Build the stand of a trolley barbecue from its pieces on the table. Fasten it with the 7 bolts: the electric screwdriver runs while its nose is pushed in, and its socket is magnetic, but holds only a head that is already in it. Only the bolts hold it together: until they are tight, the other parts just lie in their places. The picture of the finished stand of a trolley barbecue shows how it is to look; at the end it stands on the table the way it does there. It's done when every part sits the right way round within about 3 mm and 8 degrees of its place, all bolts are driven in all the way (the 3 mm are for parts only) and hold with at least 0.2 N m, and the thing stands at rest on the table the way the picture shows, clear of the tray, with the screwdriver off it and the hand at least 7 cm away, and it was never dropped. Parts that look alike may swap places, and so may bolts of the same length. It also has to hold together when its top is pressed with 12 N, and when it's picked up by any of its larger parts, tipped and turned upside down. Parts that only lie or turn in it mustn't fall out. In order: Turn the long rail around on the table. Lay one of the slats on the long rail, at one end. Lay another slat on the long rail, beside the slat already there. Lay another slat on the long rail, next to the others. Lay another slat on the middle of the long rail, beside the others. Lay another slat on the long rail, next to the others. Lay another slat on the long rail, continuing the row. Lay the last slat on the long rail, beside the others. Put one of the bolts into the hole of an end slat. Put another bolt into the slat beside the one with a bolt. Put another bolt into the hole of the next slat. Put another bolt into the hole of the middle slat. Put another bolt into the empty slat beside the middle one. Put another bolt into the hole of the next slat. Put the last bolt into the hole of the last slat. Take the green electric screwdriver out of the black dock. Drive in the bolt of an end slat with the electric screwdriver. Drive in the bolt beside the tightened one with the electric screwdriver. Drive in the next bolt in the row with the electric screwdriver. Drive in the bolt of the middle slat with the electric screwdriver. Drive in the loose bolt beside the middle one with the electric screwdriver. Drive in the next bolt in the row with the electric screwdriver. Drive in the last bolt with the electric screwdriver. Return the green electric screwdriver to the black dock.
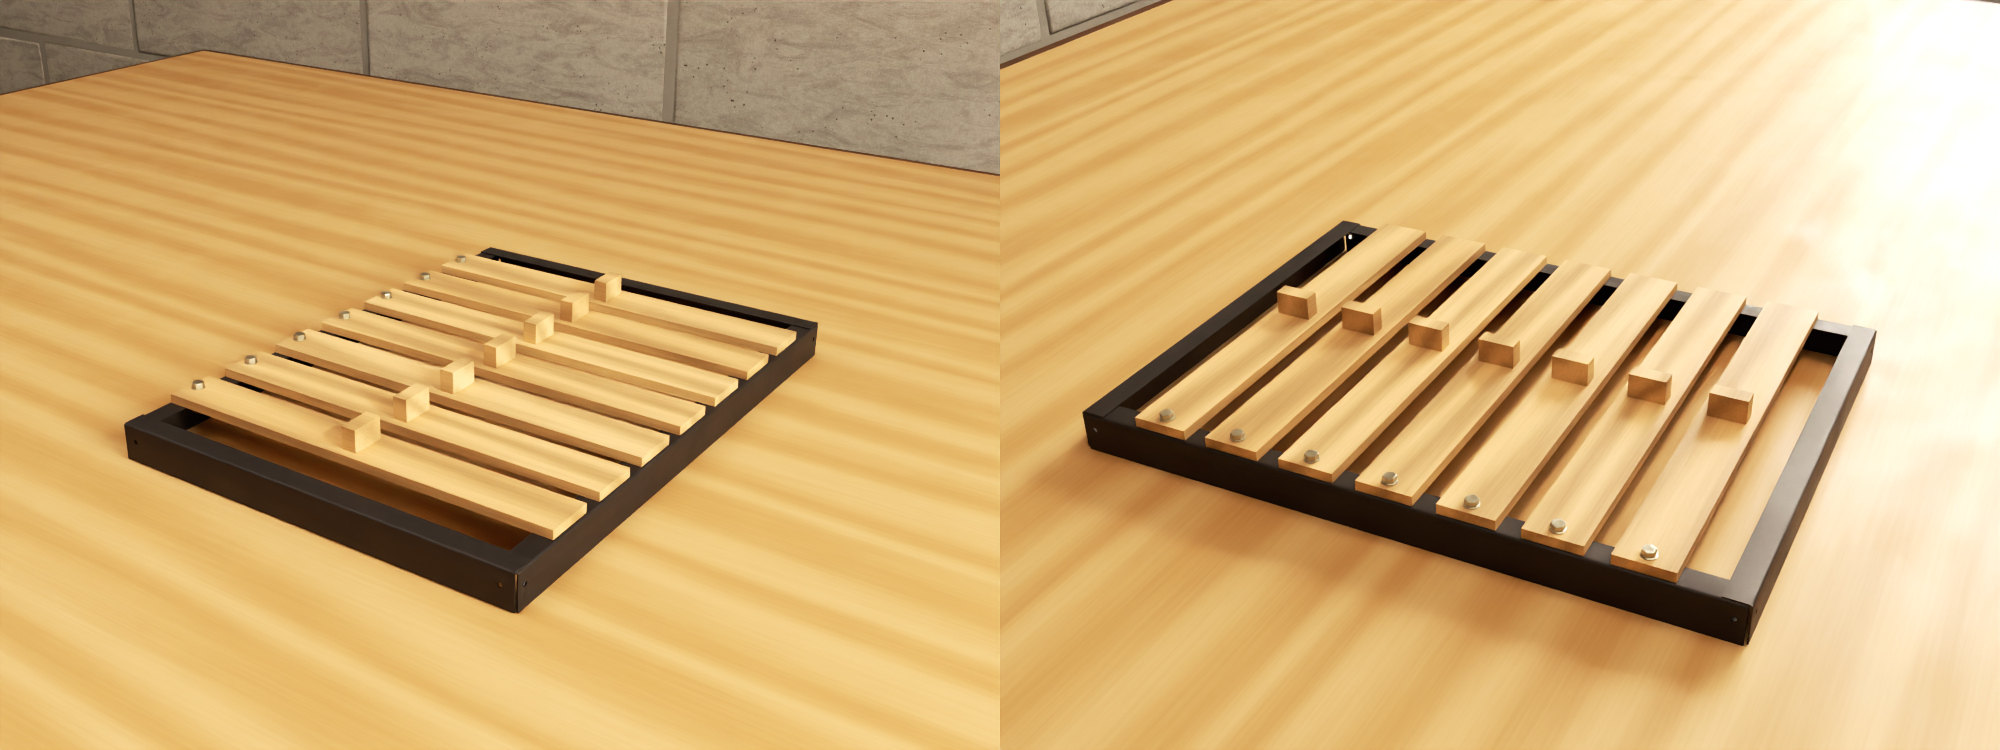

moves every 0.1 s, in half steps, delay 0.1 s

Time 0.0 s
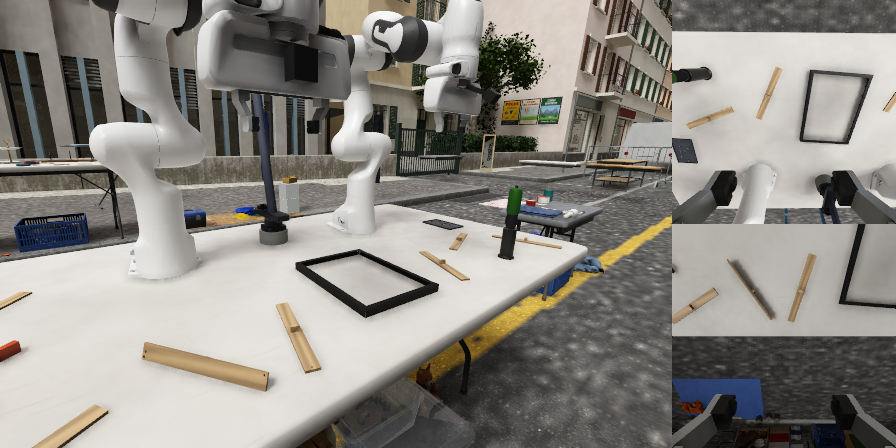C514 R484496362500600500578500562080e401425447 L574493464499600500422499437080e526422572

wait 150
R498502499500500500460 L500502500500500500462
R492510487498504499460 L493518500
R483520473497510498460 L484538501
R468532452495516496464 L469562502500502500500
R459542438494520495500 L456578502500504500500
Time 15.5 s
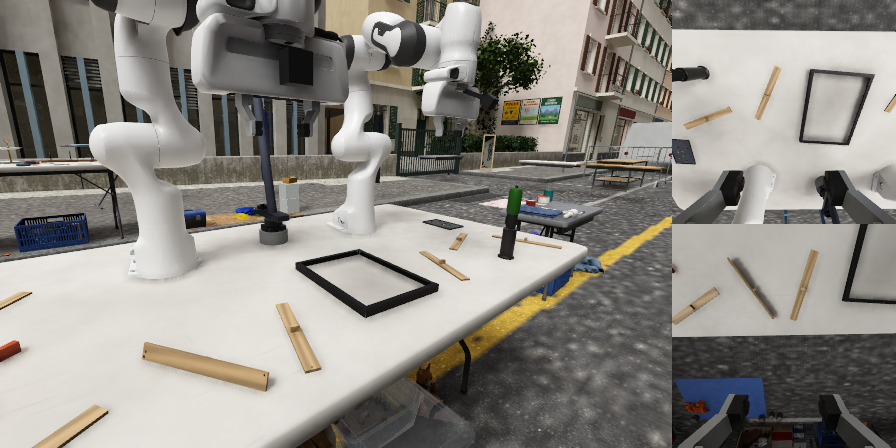C514 R482499358501600499581500559044e401425445 L572498464499600500422499437053e525422572

R452548427492522494500 L452590502500504500500
R453552426490524493500 L456594502500504500500
R452560427489526494500 L462600501
R451570434488526496500 L464602501498504499500
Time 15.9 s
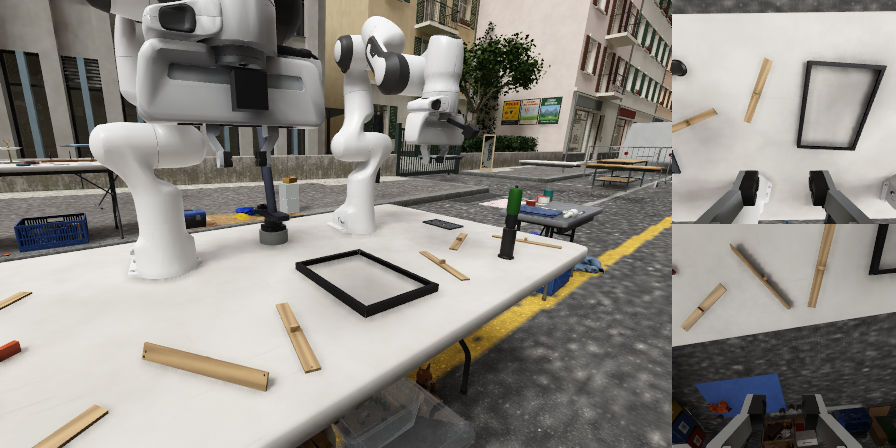C514 R472509343505600493590499544030e402427440 L563517464499600500420500439042e526422569

R447578451488526496500 L466604502
R448584469488526496500 L463602503498504499500
R452590484488528496500 L459604502500504500500
R457598498487526498500 L456604502
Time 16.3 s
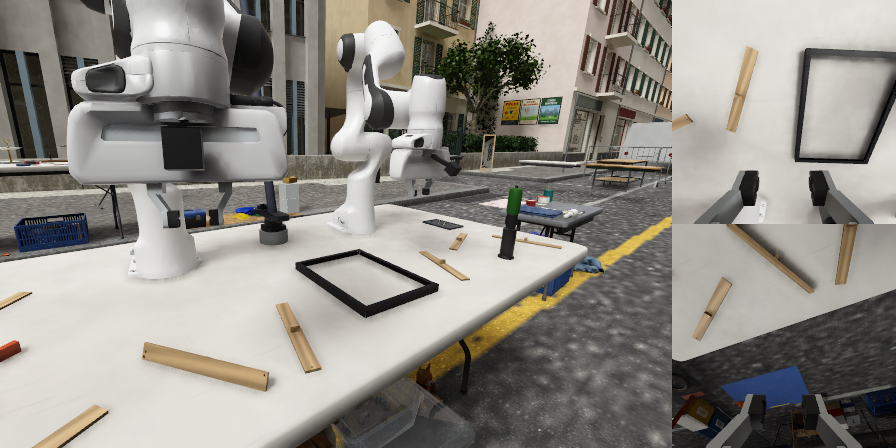C514 R461526334505599484597500526030e403429435 L555538465500600500419500441042e530423559

R463600517487526498500 L458606504499504502500
R469598535487526498500 L463604503
R476590547488526499500 L468594503498504499500
R481582556488526499500 L469578502
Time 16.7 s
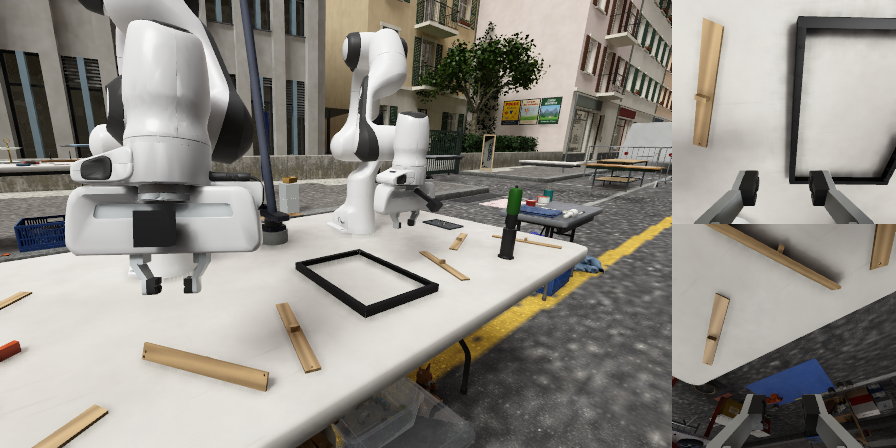C514 R454546338502597475600500506030e406431432 L547560466499600501418500443042e535428544

R491574566487524500500 L477556501
R497570575489524502500 L486536499
R501566583489524502500 L493518500
R500564584490524503500 L497506500499502502500
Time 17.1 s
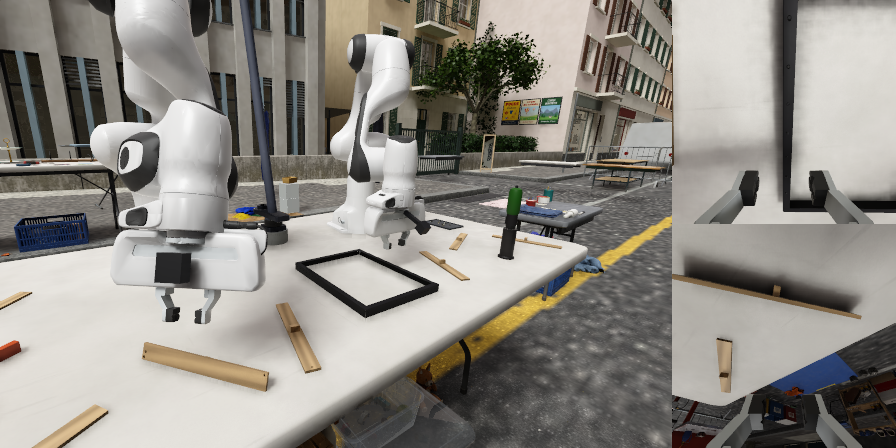C514 R452562352496594467599500487030e415433434 L543571466500600501418500443042e537431537

R501558583492522501500e576522541
R501550573493520502500e580526554 L500500500500500500500
R500536554495514504500 L500500500
R498524533496508502500
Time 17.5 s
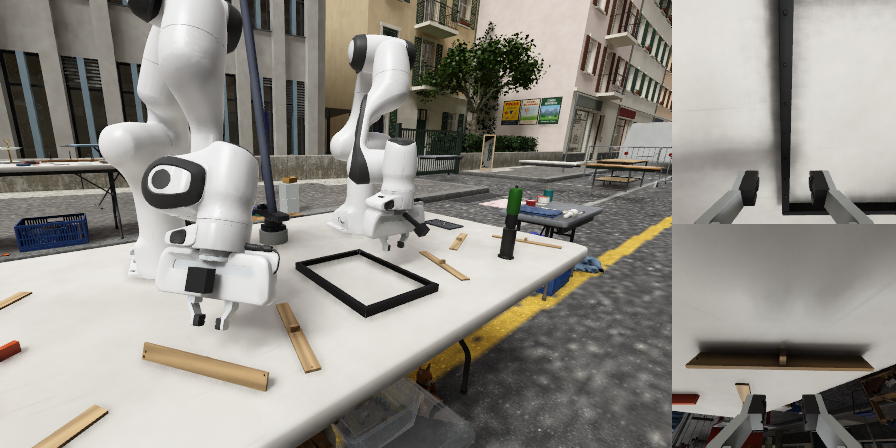C514 R452573368489592462596499472030e430438443 L543571466500600500417500444042e537431537

R497510515
L500500500
R500500500
hold
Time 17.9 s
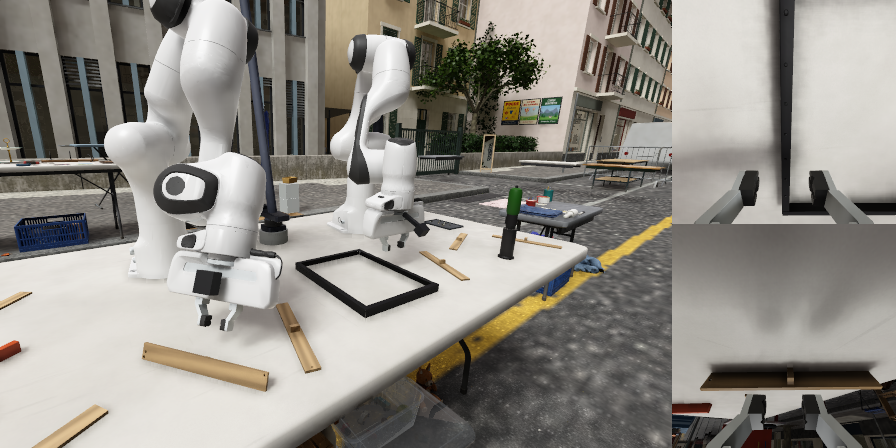C514 R452575371488591461595499470030e432439445 L543571466500600500417500444042e537431537

hold
R500500500
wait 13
L500504500
L498520499
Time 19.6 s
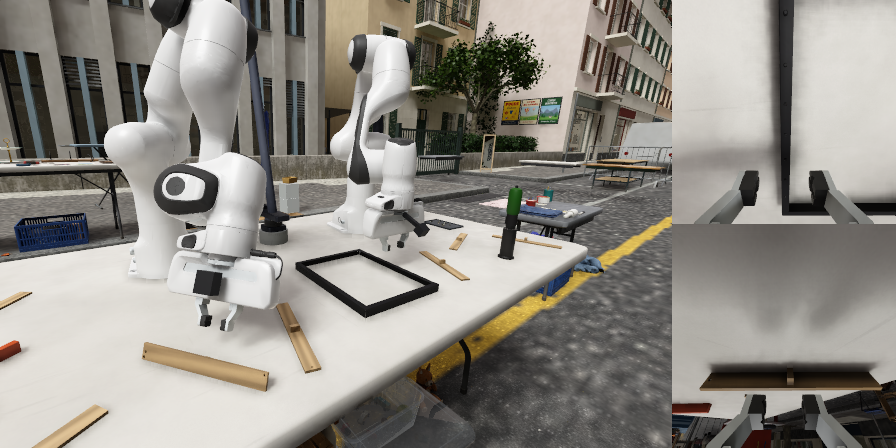C514 R452575371488591461595499470030e432439445 L543571466500600500417500444042e537432537

L497538498
L498554496
L499558494
L500550497
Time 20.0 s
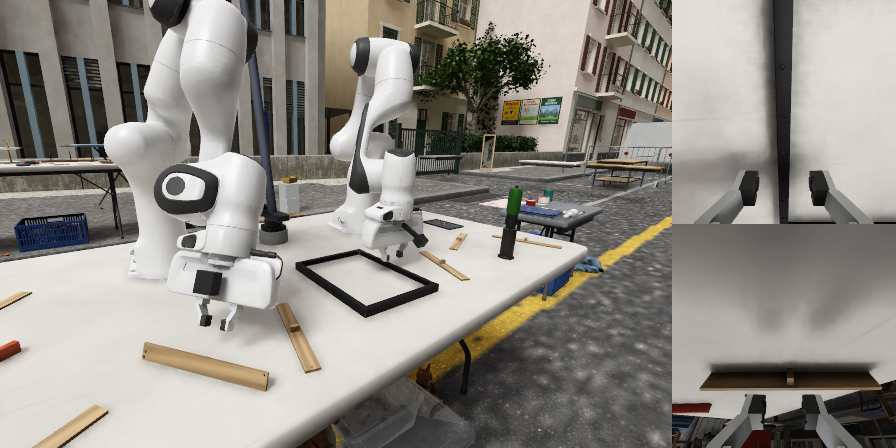C514 R452575371488591461595499470030e432439445 L542581465500600501417500444042e539437528

L500532500
L500514500
hold
hold
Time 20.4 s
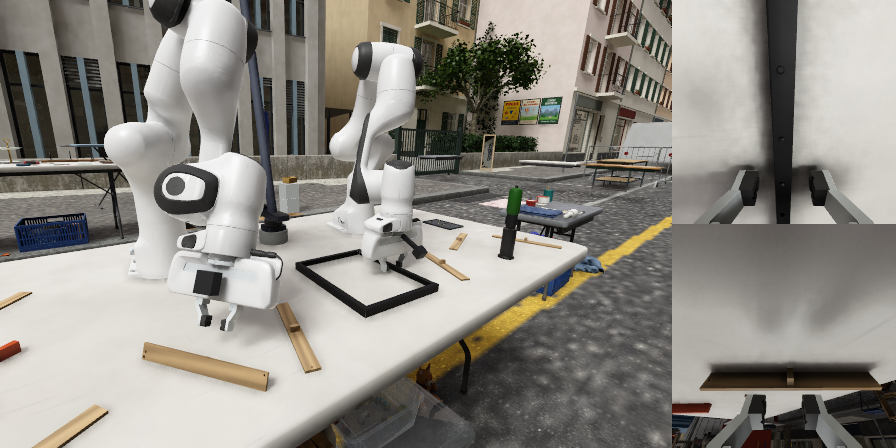C514 R452575371488591461595499470030e432439445 L542585465500600500417500444042e540440525

L500500500500500500460
L500500500500500500460
L500500500500500500460
hold
L500500500500500500473
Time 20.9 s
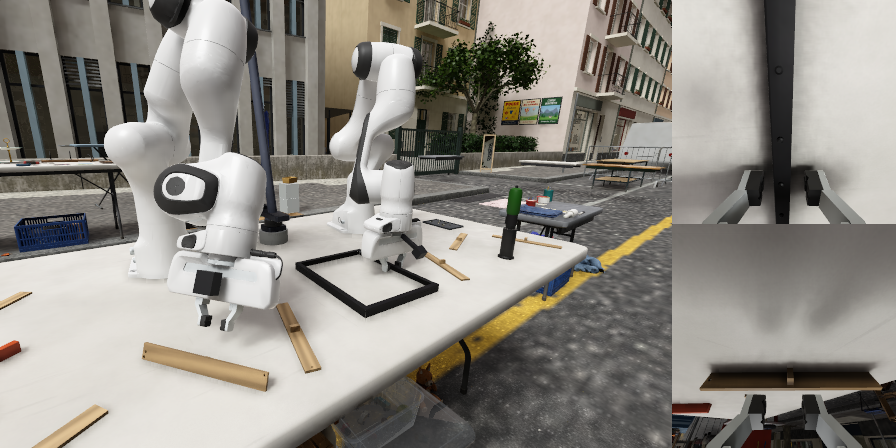C514 R452575371488591461595499470030e432439445 L542585465500600500417500444020e540440525

hold
hold
hold
hold
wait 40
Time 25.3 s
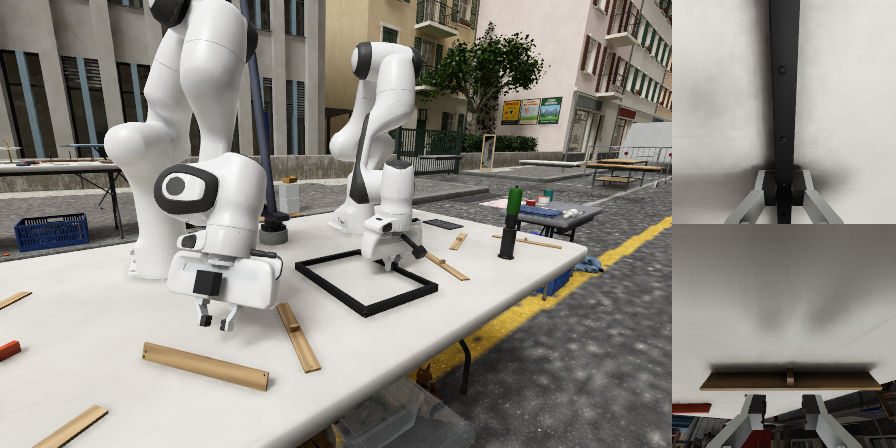C514 R452575371488591461595499470030e432439445 L542585465500600500417501444011e539440524

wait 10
L500496500
L502482501
L502466497499504502500
L506462485499516502500
L509472477500526500500
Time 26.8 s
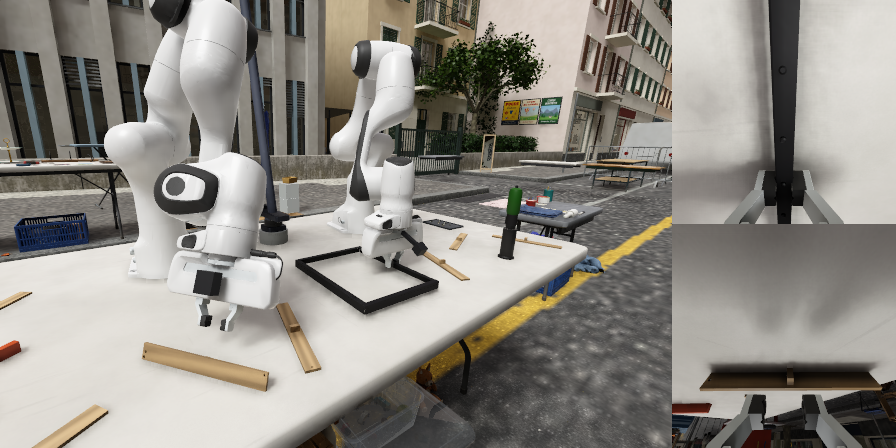C514 R452575371488591461595499470030e432439445 L543582465501600500417501445011e539438527

L511486471499532502500
L514496468499534502500
L514502468499536502500
L513500465499536502500
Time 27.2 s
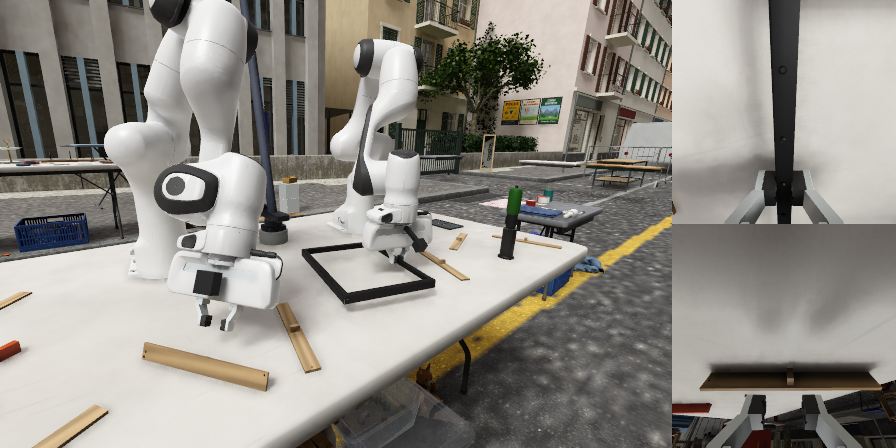C514 R452575371488591461595499470030e432439445 L545579458501600501405501469011e542438527

L511500466499536502500
L508500466499536502500
L501498466499536502500
L496498465499536502500
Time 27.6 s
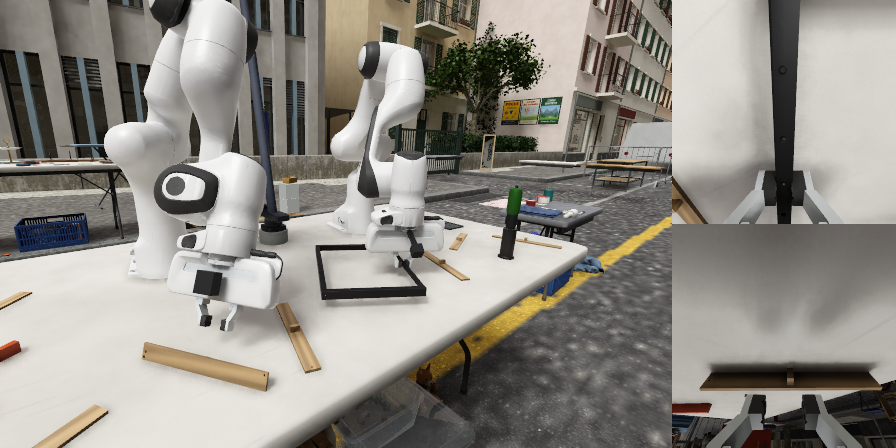C514 R452575371488591461595499470030e432439445 L547579451501600501400501497011e546441525

L495498466499536502500
L497500468499536502500
L495498464499536502500
L489498464500536503500
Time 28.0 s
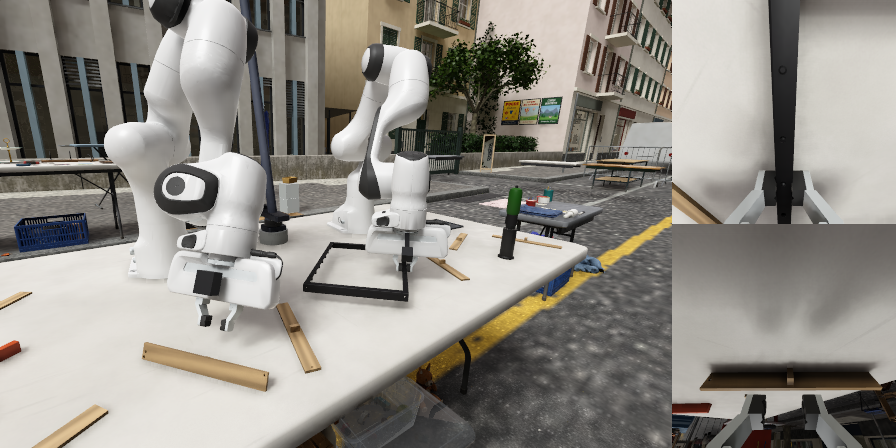C514 R452575371488591461595500470030e432439445 L546579444501600500403501525011e548444522

L485498467500536500500
L484498471500536500500
L480498470499536502500
L480498470500536503500
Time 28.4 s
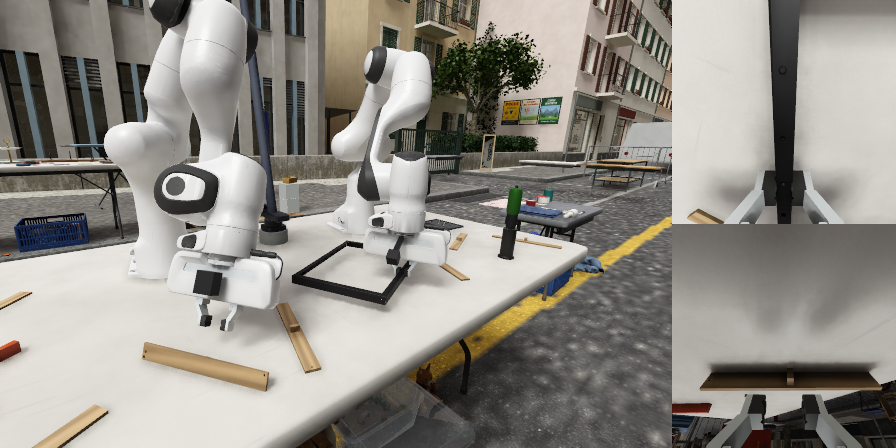C514 R452575371488591461595500470030e432439445 L543579437501600500414501551011e549447519

L479500472500536503500
L479498472502536501500
L475500474502536501500
L471498476499536502500
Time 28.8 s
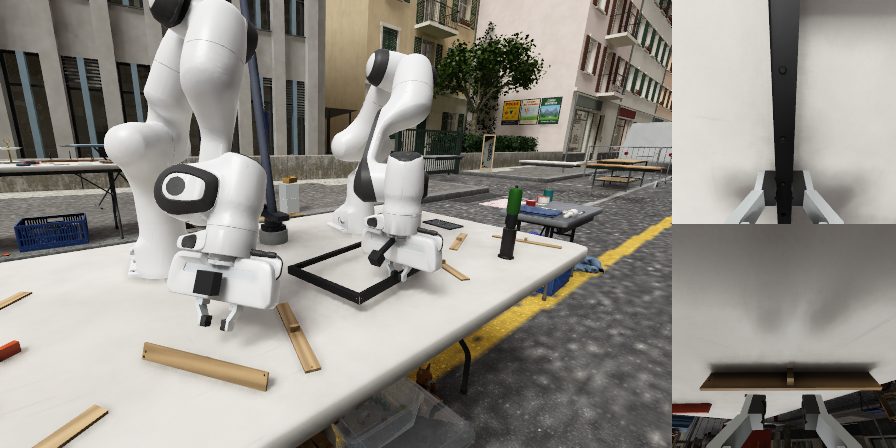C514 R452575371488591461595500470030e432439445 L539579431500600501431500573011e550451517

L468500479499536502500
L471498479500536500500
L469500485502536501500
L468498486502536501500
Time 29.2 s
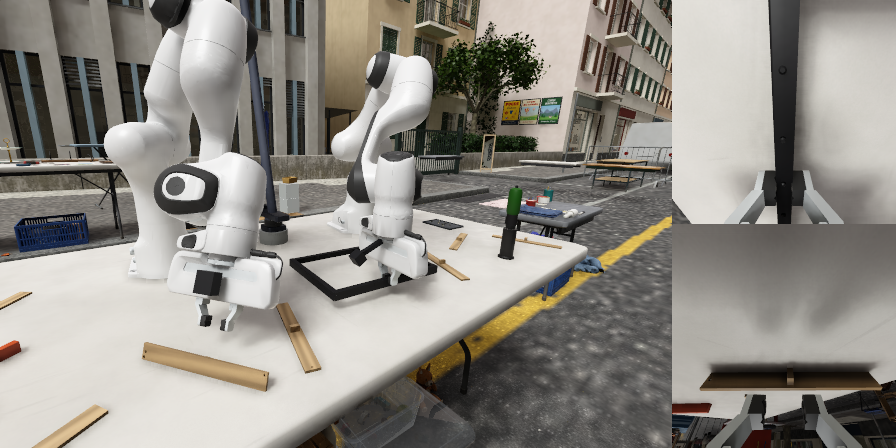C514 R452575371488591461595500470030e432439445 L532579427500600500454500589011e550453514

L467498488502536501500
L463496490502536501500
L465496494500536500500
L464498495500538500500
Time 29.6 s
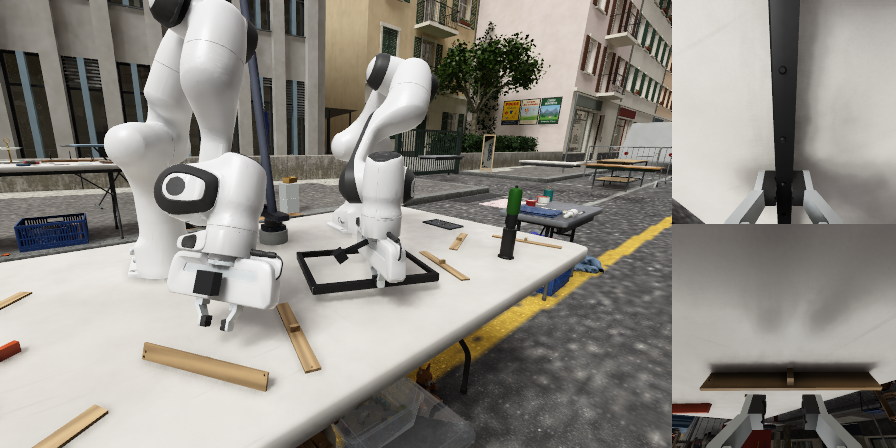C514 R452575371488591461595500470030e432439445 L525578424500600500480500598011e550455513

L464500498502538501500
L464500501502536501500
L466500502502534501500
L466500505502536501500
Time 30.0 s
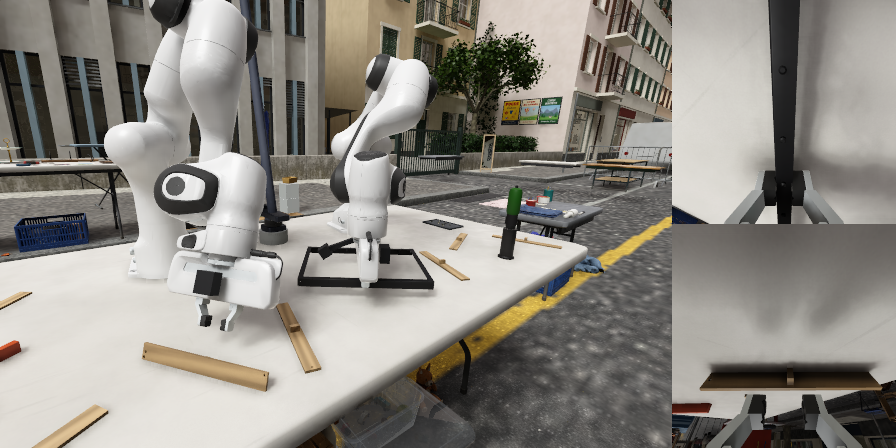C514 R452575371488591461595499470030e432439445 L517578424500600500509500600011e549456512

L467500508503536500500
L469500512501536498500
L468500516503536500500
L467498518502536501500
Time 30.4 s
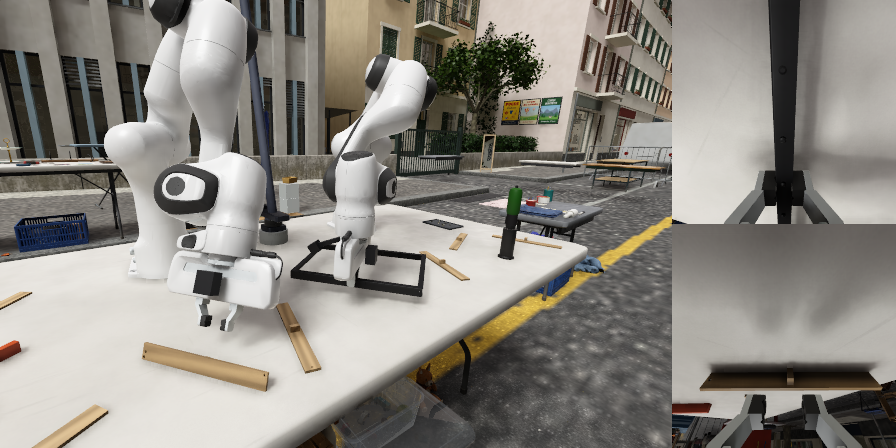C514 R452575371488591461595499470030e432439445 L511579426500600500536500593011e549456511

L467498518502536501500
L470498517500536500500
L471498519501536498500
L475498521501538498500
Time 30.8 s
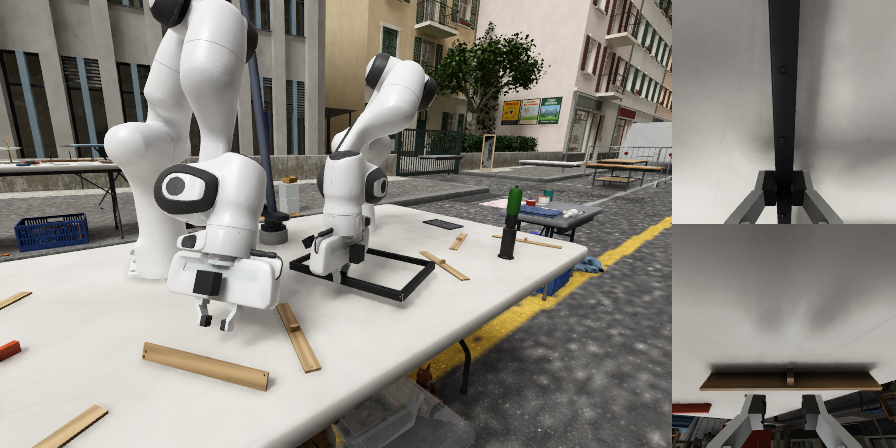C514 R452575371488591461595499470030e432439445 L505579430499600500557501582011e549456511

L475498524503538500500
L478500526503536500500
L479500529503536500500
L479500529501536498500
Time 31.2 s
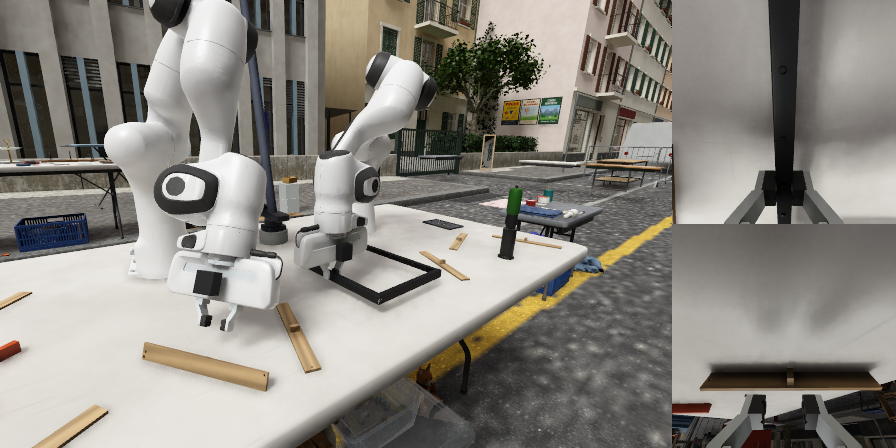C514 R452575371488591461595499470030e432439445 L499579435499600500580500560011e549455512

L482500531501536498500
L484504528501532498500
L490516520501524498500
L493528512501514498500
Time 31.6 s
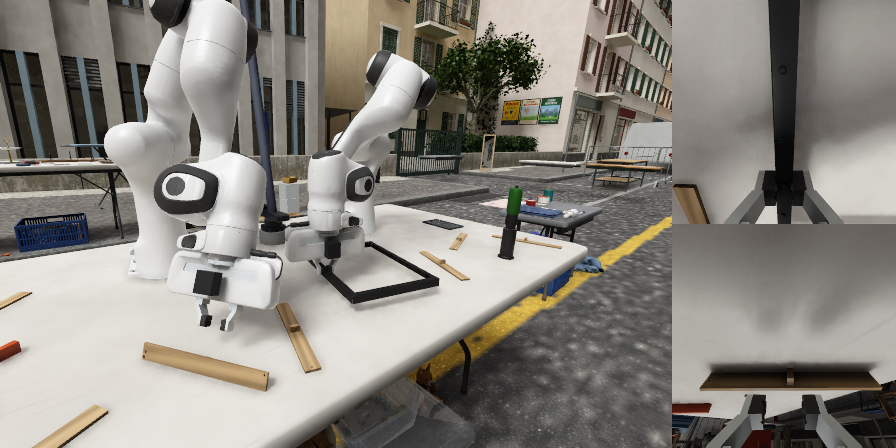C514 R452575371488591461595499470030e432439445 L495579441500600500593500537011e550455513

L497530508501506498500
L498524503
L497514500
L498506499
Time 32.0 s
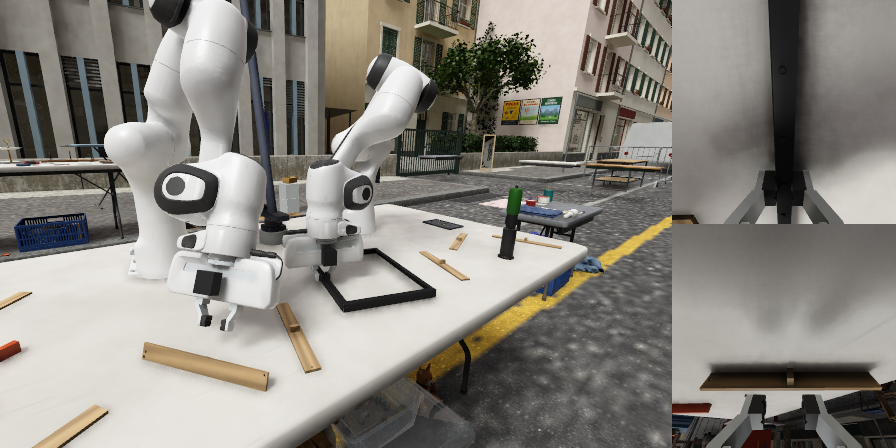C514 R452575371488591461595499470030e432439445 L495585443500600500594500533011e549458511

L498504499
L500506500
L500508500
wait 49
L500510500
hold
hold
hold
hold
hold
hold
hold
hold
hold
hold
hold
hold
hold
hold
hold
hold
hold
hold
hold
hold
hold
hold
R501504498502500501497
R499514492507500500496
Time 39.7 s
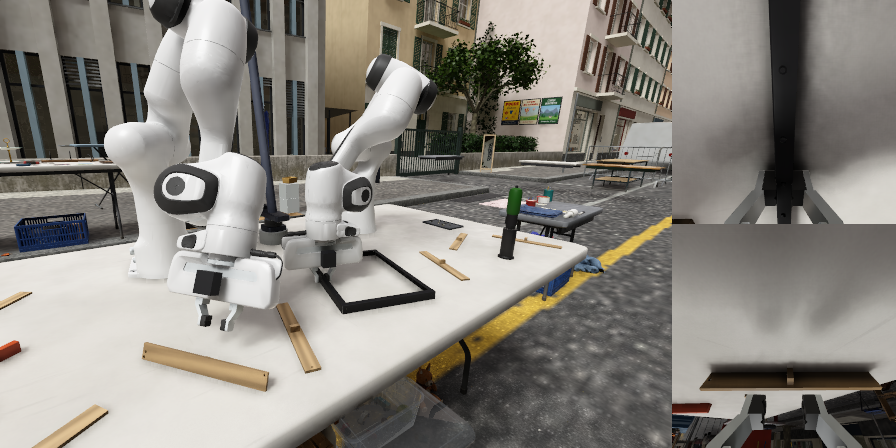C514 R452575371488591461595500470030e432439444 L494585442500600500594500533011e549458510

R499522484512500497508
R501524476518500493497
R503524475519498491500
R501522478512498494500
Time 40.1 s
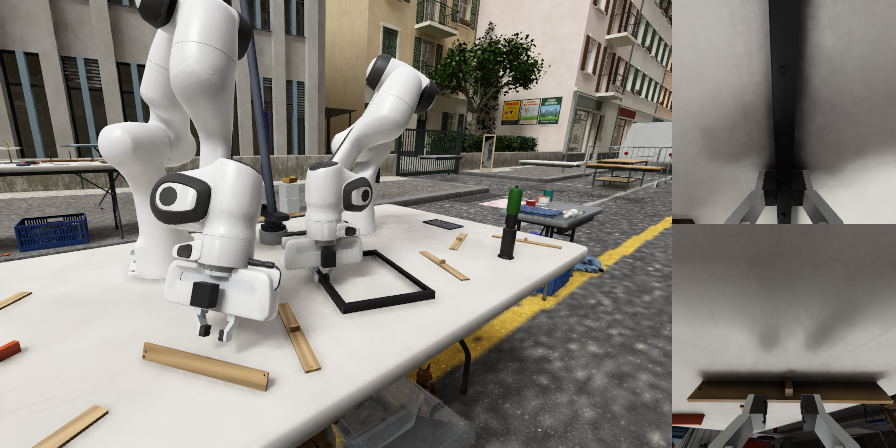C514 R452580368490595470595501470024e427440432 L494585442500600500594500533011e549458510

R499522484505500496497
R497520488501500498500
R494518488
R497514490
